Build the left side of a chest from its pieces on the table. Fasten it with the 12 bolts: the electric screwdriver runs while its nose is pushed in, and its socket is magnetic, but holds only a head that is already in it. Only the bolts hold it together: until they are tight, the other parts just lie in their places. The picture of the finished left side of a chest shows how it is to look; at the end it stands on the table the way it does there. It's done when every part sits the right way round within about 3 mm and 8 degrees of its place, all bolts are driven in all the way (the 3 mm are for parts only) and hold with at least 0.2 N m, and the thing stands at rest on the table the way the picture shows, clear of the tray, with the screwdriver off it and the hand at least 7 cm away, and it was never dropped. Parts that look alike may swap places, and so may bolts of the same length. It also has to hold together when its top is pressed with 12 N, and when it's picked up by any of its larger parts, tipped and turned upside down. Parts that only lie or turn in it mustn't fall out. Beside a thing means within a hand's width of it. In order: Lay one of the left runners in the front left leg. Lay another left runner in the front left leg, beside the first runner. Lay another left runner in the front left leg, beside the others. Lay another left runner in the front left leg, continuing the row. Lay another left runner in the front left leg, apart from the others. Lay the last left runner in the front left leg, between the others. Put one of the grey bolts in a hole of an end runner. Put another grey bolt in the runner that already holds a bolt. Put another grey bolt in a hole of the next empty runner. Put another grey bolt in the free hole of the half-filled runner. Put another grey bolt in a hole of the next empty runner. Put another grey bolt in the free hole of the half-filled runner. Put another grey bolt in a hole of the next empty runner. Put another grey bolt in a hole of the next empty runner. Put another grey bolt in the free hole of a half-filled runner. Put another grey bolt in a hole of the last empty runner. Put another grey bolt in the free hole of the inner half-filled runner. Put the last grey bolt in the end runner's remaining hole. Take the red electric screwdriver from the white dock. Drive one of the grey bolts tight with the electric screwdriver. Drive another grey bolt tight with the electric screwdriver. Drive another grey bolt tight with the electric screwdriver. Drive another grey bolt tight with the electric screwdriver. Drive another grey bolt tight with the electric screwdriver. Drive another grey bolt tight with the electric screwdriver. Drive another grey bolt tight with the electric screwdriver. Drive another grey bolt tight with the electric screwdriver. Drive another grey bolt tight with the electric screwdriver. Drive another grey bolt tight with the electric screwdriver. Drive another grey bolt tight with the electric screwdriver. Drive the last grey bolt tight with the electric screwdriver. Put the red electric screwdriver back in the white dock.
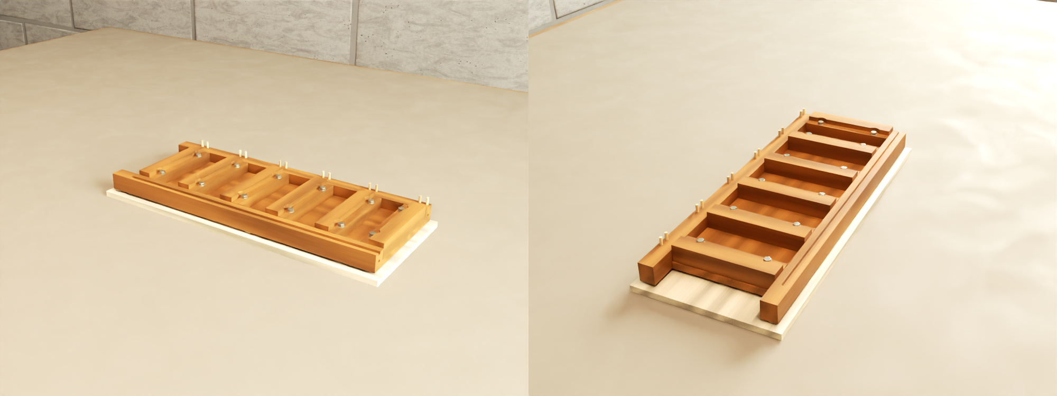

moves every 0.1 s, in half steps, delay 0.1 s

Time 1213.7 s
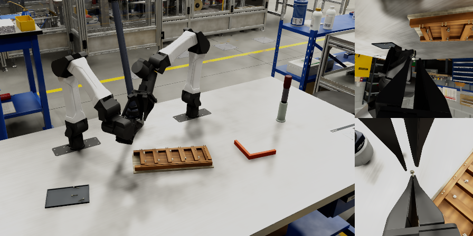C528 R467689581553554565583484446002 L475692582487574434595490470014

L498512495
L500508496
hold
hold
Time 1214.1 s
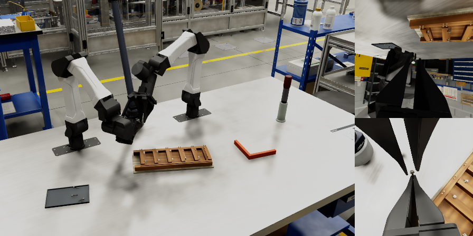C528 R467689581553554565583484446002 L475693581487573433595490470014

L500506500503500499495
hold
L501506498
L501502498500500500500
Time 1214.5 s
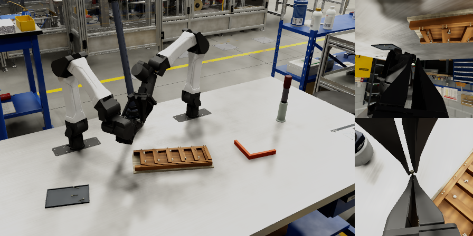C528 R467689581553554565583484446002 L475693581487574434595490470008

L501502498500500500497
hold
L501502498
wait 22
R499498502501500498490
R501498503501500498514
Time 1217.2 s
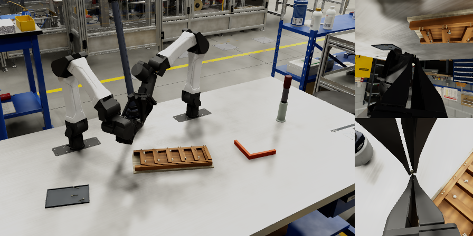C528 R467689581553554565583484446002 L475693581487574434595490470006

R501498503500500500506 L500500500
R499500502500500500496
R499500502500500500504
R500498500
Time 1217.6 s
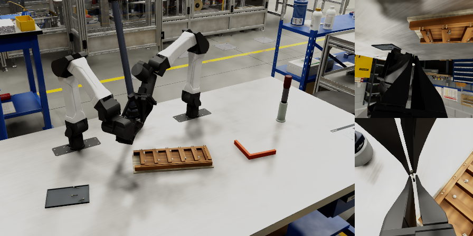C528 R467690581553554565583484446008 L475693581487574434595490470006

R498496499
R495492493
R489488482497500498500
R484490471488496493500 L511504492504498497500
R480498466477488487506 L523510483510496494500
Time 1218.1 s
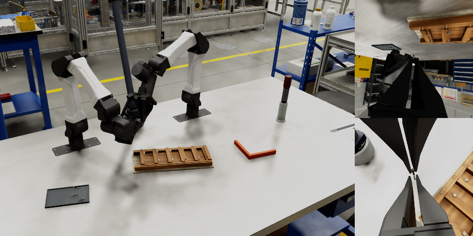C528 R466688579553555565583484446008 L475693581487574434595490470006

R475512458466478483500 L543516473518494492500
R471526454453470478500 L562520464526490490500
R467538449447464477497 L580522460533488491500
R464544445442458477500 L592524462538488494500
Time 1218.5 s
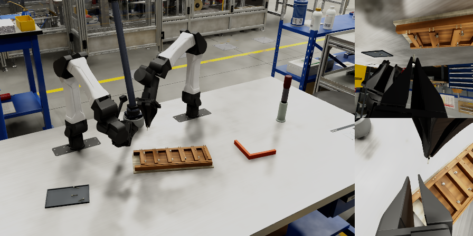C528 R461691570552564557586460467014 L484697576496583444596487474006

R463546440442454481500 L597524470539486497500
R459544438444452485500 L593524477539486499500
R454542431446450486500 L588524483537486503500
R451540424450448488500 L585522488535486508500
